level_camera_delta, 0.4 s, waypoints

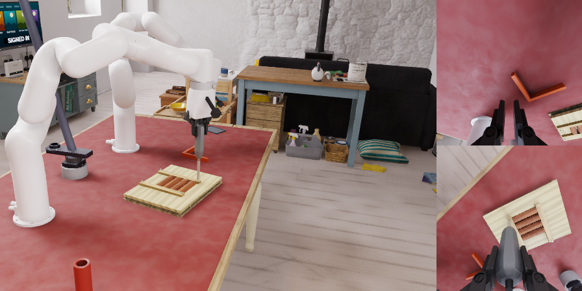R -48 471 1423, -1 100 0, -80 0 -60, 33. L -64 564 1870, -22 97 -13, 53 0 -85, 13. Camera 713, 1 35 94, 100 -4 0

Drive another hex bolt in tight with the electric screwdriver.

R500505500500500500487 L500500500
